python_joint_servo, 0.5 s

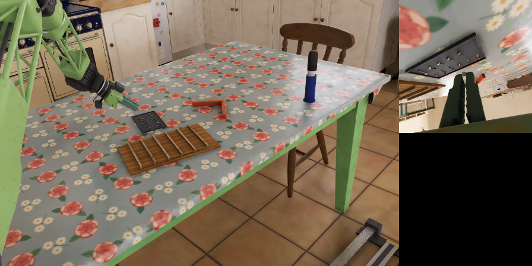R joints -11 59 82 -64 51 -46, 1050 14 52, 26 -67 -70, 95 28 9, 6. Torso joints 609. Base. Camera -150 -360 633, 86 10 -50, 8 -99 -7
arm.servo_j([-0.187, 1.028, 1.426, -1.120, 0.893, -0.799])
arm.gripper.move(0.006)
torso.move(0.609)
base.move(0.000, 0.000, 0.000)

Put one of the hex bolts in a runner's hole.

arm.servo_j([-0.095, 0.930, 1.531, -0.653, 0.686, -1.219])
arm.gripper.move(0.000)
